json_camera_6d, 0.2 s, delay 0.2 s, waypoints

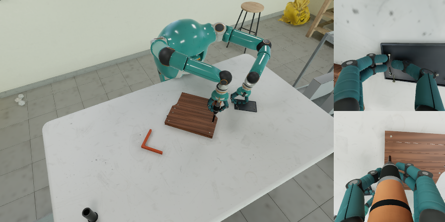R 286 -11 1172, 2 64 77, -97 -18 18, 25, tips 0 -22 145, 12 22 146, -12 19 146. L 485 -54 1419, -18 65 74, 94 32 -6, 7, tips 0 12 129, 12 -12 131, -12 -12 131. Base. Camera 1065, -1 -64 -77
{"right": {"position": [0.286, -0.011, 1.172], "rotation": [-0.254, 0.744, -0.617, -0.967, -0.183, 0.178], "gripper": 0.025, "thumb": [0.000, -0.022, 0.145], "index": [0.012, 0.022, 0.146], "middle": [-0.012, 0.019, 0.146]}, "left": {"position": [0.485, -0.054, 1.419], "rotation": [0.278, -0.691, 0.667, 0.944, 0.324, -0.057], "gripper": 0.007, "thumb": [0.000, 0.012, 0.129], "index": [0.012, -0.012, 0.131], "middle": [-0.012, -0.012, 0.131]}, "base": [0.000, 0.000, 0.000]}

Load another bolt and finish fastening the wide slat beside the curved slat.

{"right": {"position": [0.286, -0.010, 1.174], "rotation": [-0.254, 0.745, -0.617, -0.967, -0.183, 0.177], "gripper": 0.010, "thumb": [0.000, -0.007, 0.139], "index": [0.012, 0.008, 0.141], "middle": [-0.012, 0.010, 0.142]}, "left": {"position": [0.485, -0.052, 1.423], "rotation": [0.286, -0.691, 0.664, 0.941, 0.332, -0.060], "gripper": 0.000, "thumb": [0.000, 0.009, 0.130], "index": [0.012, -0.007, 0.131], "middle": [-0.012, -0.007, 0.131]}, "base": [0.000, 0.001, 0.000]}
